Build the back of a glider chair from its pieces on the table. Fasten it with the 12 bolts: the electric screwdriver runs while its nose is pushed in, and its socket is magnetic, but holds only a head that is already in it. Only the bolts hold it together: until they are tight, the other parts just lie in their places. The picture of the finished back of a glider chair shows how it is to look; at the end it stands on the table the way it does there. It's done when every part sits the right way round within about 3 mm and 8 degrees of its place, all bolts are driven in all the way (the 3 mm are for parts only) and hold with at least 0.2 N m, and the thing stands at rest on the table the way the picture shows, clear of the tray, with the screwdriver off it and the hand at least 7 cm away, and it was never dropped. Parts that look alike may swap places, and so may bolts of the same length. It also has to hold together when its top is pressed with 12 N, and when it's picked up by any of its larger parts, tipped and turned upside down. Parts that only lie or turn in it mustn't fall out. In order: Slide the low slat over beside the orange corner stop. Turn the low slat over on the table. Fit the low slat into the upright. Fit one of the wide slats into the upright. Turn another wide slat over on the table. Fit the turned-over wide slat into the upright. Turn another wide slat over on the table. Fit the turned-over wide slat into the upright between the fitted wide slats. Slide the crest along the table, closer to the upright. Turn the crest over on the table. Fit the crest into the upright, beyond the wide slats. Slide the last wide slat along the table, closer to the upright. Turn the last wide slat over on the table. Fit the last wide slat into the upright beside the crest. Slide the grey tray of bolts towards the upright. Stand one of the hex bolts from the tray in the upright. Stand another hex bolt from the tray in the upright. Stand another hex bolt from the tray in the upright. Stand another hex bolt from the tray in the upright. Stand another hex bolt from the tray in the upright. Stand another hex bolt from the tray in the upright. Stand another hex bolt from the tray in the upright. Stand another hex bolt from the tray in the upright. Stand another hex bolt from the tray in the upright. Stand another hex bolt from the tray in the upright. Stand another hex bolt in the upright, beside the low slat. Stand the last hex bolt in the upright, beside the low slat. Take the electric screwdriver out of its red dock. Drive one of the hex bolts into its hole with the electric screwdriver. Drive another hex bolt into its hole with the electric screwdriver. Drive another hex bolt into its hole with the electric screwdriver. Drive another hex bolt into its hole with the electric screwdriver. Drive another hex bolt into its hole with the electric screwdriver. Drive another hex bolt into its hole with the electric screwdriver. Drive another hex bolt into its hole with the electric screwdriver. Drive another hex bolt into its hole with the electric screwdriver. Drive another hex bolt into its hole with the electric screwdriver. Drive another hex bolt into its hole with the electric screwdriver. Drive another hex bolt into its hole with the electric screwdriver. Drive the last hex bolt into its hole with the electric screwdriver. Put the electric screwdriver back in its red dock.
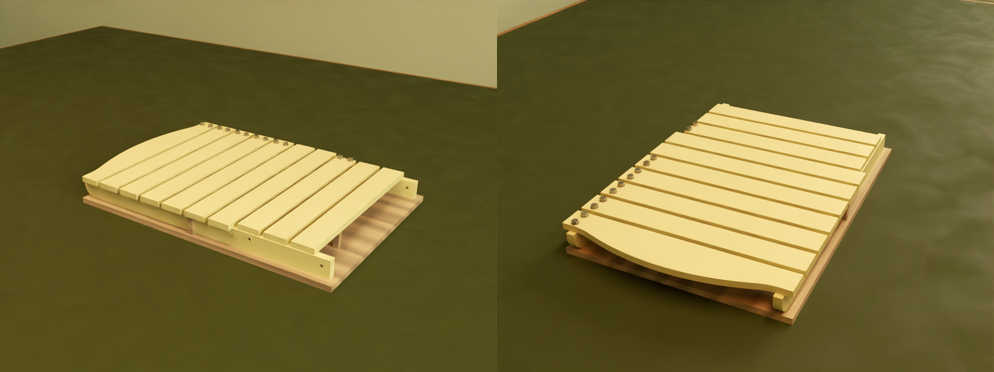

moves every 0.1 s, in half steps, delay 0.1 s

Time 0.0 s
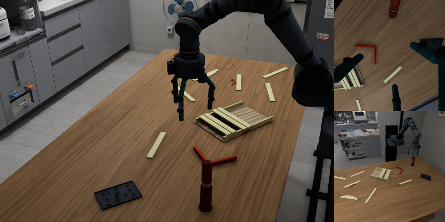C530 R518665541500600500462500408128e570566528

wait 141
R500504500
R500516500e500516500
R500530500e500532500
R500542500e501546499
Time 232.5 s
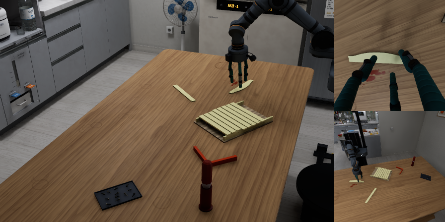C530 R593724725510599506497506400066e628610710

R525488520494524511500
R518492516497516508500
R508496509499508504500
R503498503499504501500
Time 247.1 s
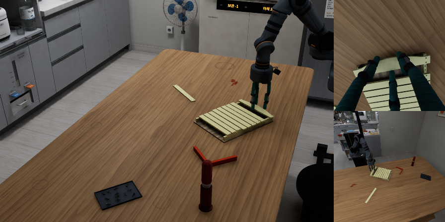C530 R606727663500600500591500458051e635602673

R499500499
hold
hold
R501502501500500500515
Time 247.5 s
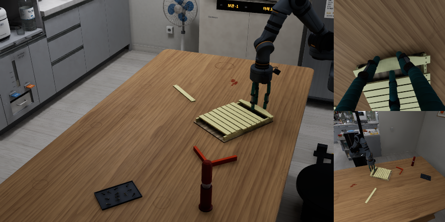C530 R606727663500600500591500458051e635603673

R501502501500500500507
hold
hold
hold
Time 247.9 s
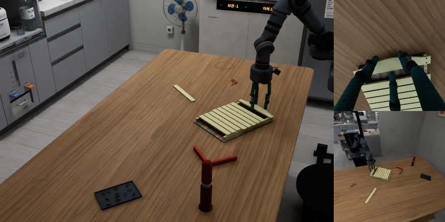C530 R606727663500600500591500458058e635603673

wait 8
R500498500
R500494500
R499486499
R500478497
R497466489
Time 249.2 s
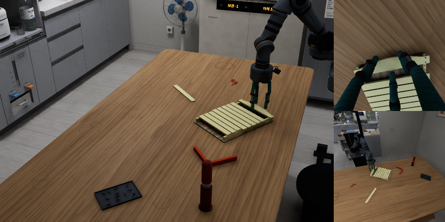C530 R606725663500600500591500458058e636602673

R495456480500500500492
R491454476
R491458473
R491468476
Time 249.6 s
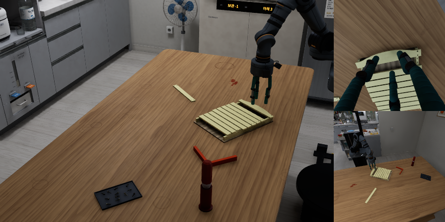C530 R605717659500600500591500458051e641598673

R493478484
R496488493
R497496497
hold
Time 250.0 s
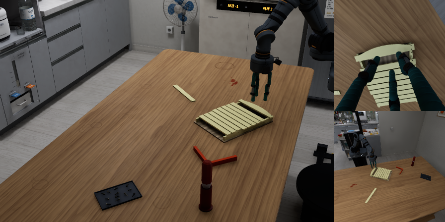C530 R604711655500600500591500458050e643596671

hold
hold
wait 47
B500502500
B500510500
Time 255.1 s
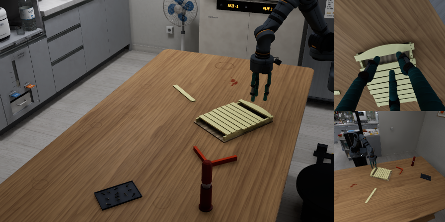C530 R603711655500600500591500458050e642597671

B500525500
B500541500
B500550500
B500552500
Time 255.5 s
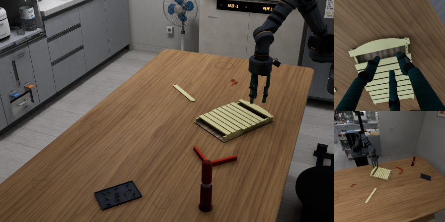C530 R600711647500600499591500458050e639597663

R501500501 B500547500
B500536500
B500520500
hold
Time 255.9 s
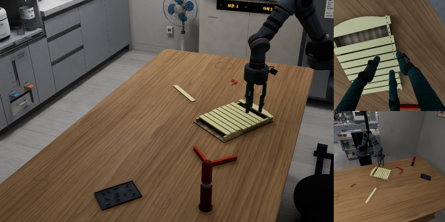C530 R592712627500600500591500458050e631597644

hold
hold
hold
hold
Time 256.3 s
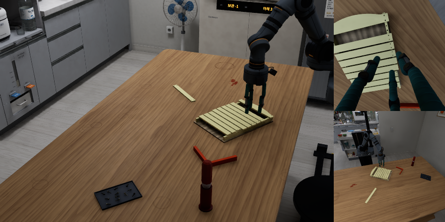C530 R592711627500600500591500458050e631597643

hold
hold
hold
hold
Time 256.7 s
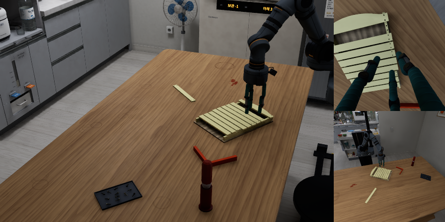C530 R592711627500600500591500458050e631597643

hold
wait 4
R499500501500500500506
R491500511501500501500
R481500524501502504500
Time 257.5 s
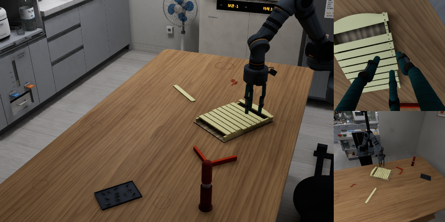C530 R592711627500600500591500458053e631597643

R461500543501504507500
R447502560501504510500
R438502574503504511500
R434500581504504513500
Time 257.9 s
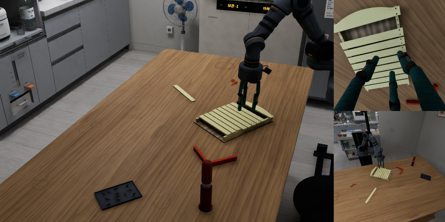C530 R584712635496600501590504456056e628598647

R434498581504504513500
R435500580504504513500
R431500578503504514500
R428500578503506514500
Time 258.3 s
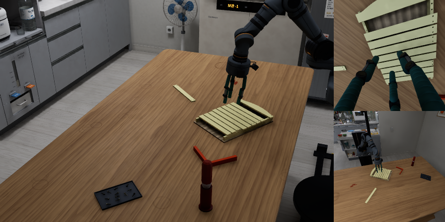C530 R570712652487599504588513454056e624600656

R429500579505506514500
R431500581505504514500
R428500581505504514500
R428502581505506514500
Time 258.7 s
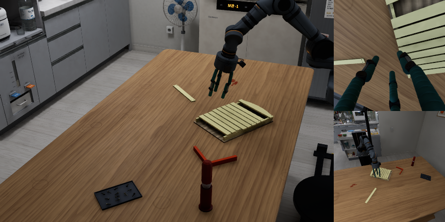C530 R554712670478597507584522451056e619605665

R429504577504506513500
R431504575505504514500
R431502578505504514500
R432502579505504514500
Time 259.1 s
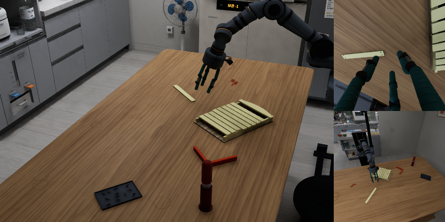C530 R539713687470595511580531449056e612613673

R436502578505504514500
R444502568504504513500
R457500550503504511500
R470498529
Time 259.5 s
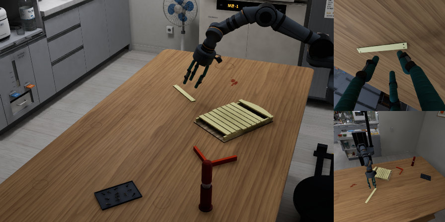C530 R526713703463592515576539448056e607624681

R484498512
hold
R499500499501500501500
hold
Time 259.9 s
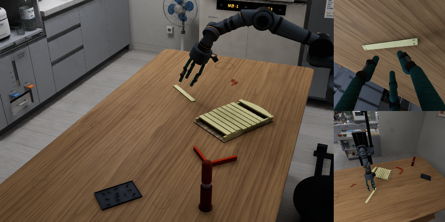C530 R522713708460590516574542447056e606627683

hold
hold
hold
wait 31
B500502500
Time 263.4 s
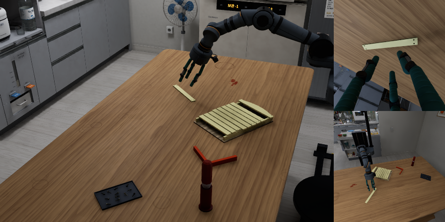C530 R522713707460590516574542447056e606627683

B500512500
B500528500
R497500494 B500543501
B500552501
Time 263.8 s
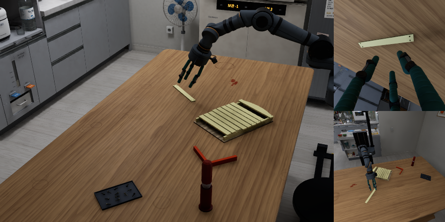C530 R519713701460590516574542447056e604627678

B500554501
B501549500
B501539500
B500524500
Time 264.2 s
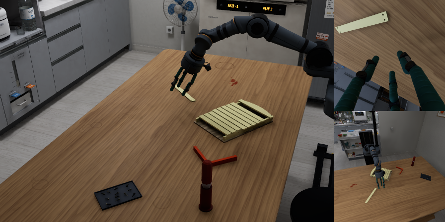C530 R510713679460590516574543448056e595627657

hold
hold
hold
hold
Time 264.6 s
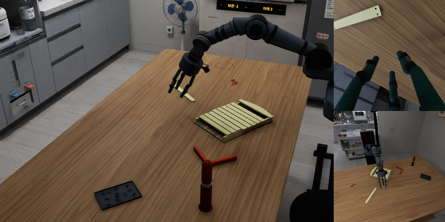C530 R509713676460590516574542447056e593627651

hold
hold
hold
hold
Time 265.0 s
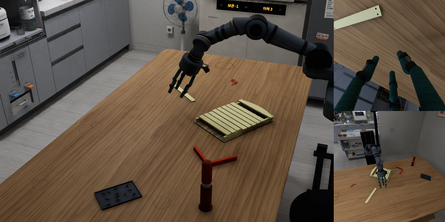C530 R509713676460590516574542448056e593627651

hold
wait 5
R501500501500500500489
R506504506500496497500
R511508512502492493500
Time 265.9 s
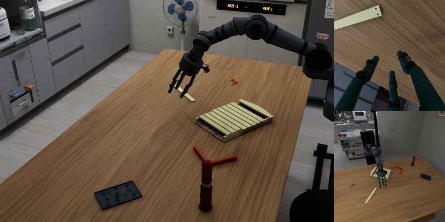C530 R509713676460590516574542448056e593627651

R519514520504486487500
R528520529506482483500
R533522535506478480500
R536520537507476479500
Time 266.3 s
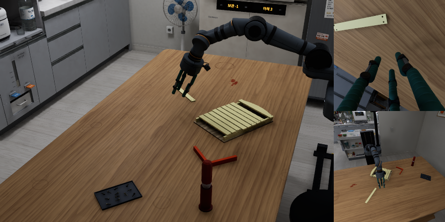C530 R513716680466593515582537456045e592630654

R537516539510474479500
R536512540512474478500
R535518542513474479500
R535530539512476480500
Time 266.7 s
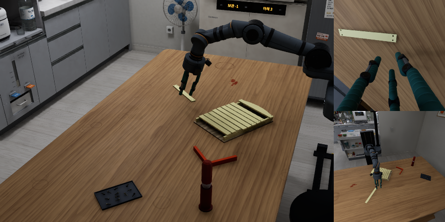C530 R521719689478596517594525475045e592636659

R530540535512480483500
R522544529510484487500
R514540517507490493500
R508532509504494496500
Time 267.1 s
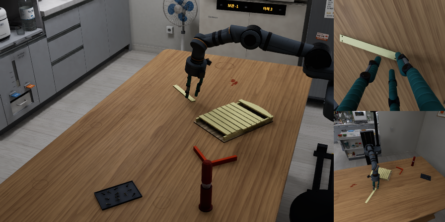C530 R527727696487597522599515493045e591642661

R503522503
R500514500
R499508499
R499504499
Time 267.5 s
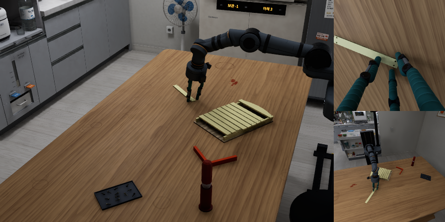C530 R528732697488597523599513495045e590645662

hold
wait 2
R500504500500500500490
R500504500500500500490
R500504500500500500490
